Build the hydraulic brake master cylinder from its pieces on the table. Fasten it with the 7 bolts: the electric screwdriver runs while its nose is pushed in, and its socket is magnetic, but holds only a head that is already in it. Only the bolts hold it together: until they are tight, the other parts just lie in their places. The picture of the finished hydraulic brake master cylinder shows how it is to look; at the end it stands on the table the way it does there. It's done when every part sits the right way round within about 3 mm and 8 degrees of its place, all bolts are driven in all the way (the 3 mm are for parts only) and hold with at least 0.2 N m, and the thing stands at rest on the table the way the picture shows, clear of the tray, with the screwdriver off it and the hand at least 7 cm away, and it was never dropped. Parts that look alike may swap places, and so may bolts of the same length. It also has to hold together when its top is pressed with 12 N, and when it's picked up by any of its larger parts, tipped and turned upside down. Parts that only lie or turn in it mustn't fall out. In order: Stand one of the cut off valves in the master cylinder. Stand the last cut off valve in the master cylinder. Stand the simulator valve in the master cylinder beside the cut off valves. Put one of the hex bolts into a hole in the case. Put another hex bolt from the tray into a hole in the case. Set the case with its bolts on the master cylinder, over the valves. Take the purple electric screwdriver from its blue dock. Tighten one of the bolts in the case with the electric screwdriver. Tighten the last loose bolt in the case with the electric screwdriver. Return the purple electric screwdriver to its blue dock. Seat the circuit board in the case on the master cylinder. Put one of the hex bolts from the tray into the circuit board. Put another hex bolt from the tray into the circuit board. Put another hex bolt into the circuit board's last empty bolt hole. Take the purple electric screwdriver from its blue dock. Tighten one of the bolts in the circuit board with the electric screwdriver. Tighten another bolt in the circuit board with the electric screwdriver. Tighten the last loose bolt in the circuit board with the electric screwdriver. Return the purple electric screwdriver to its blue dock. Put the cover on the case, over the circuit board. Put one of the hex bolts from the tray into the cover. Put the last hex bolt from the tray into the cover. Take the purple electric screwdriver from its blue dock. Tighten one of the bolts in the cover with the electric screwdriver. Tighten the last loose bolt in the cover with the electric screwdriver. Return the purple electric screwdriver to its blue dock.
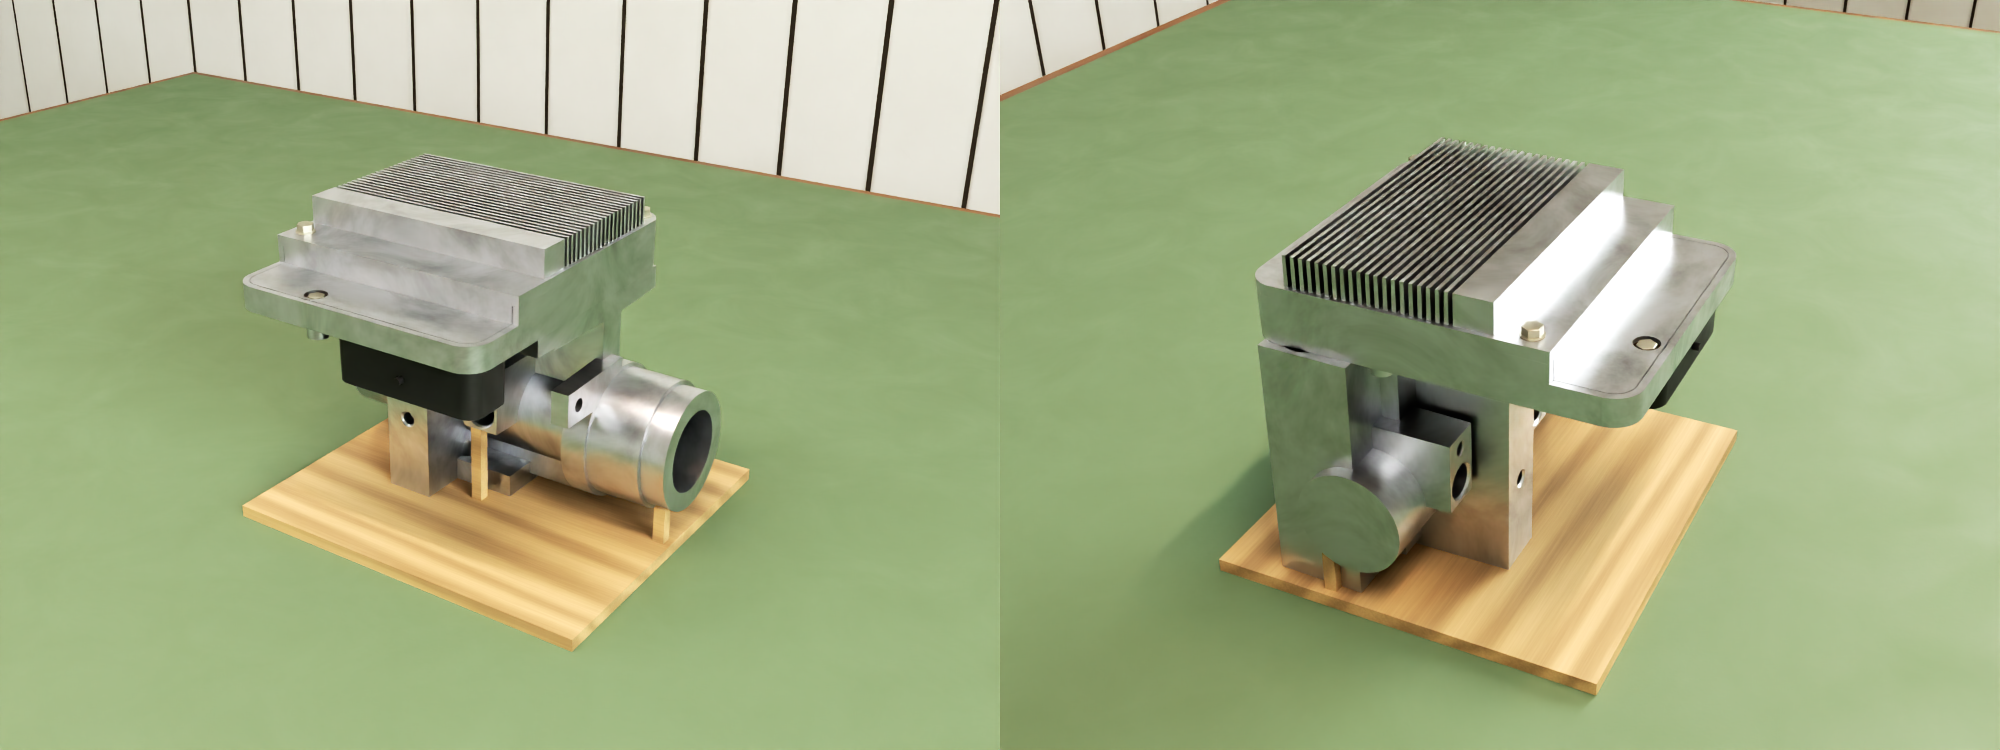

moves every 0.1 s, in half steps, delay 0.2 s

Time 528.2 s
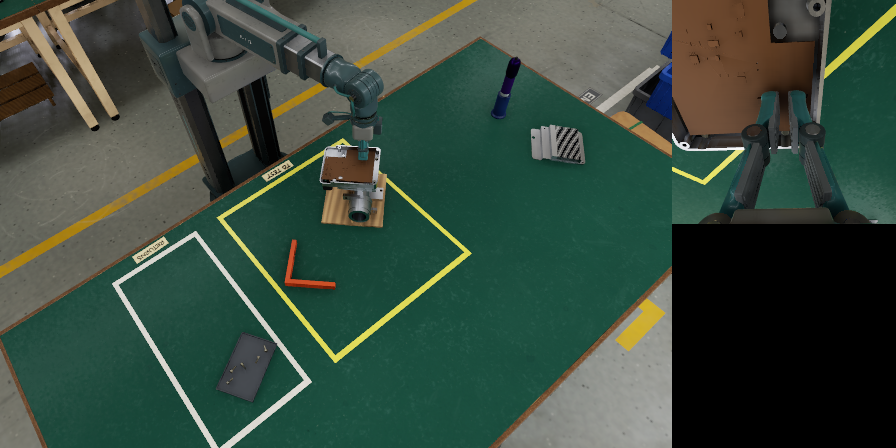C557 R506761478498600500512500599007e488705494

R500504500
R500506500500500498500
R500500500500500500500
hold
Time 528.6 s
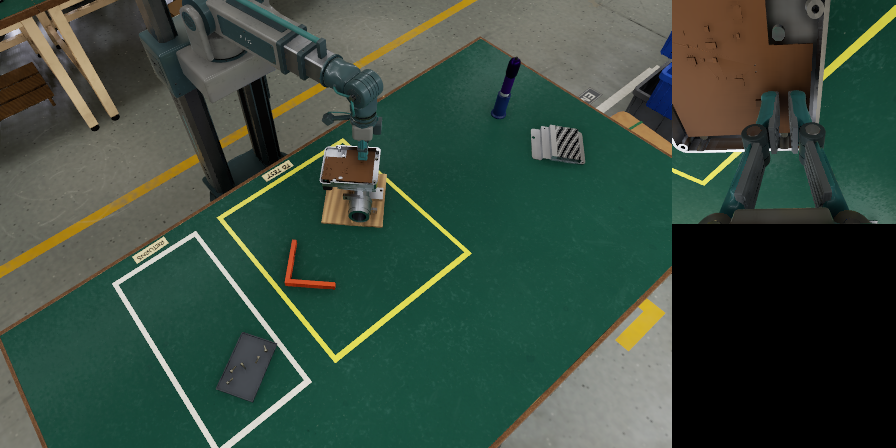C557 R506761478498600500512501599007e488705494

hold
hold
hold
hold
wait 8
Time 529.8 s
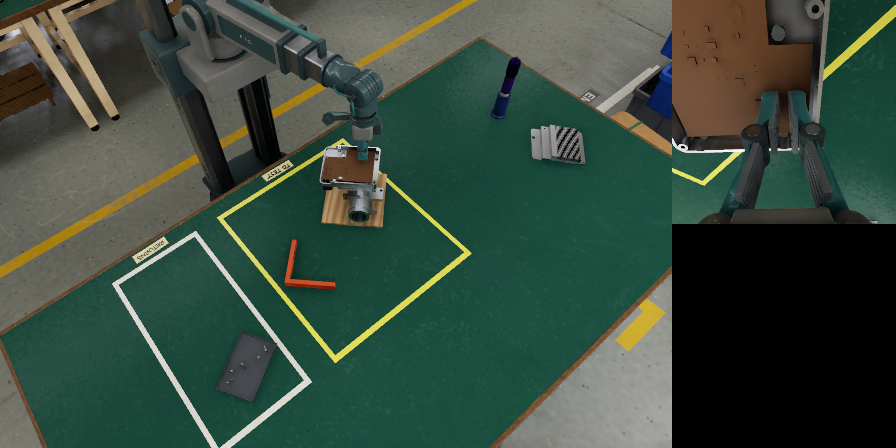C557 R506761478498600500512501599007e487705494

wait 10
R500502500500498500500
R500502502
R500504502
R500504500500498500500
R500504502
R499504504500500500500
R499504504500502500500
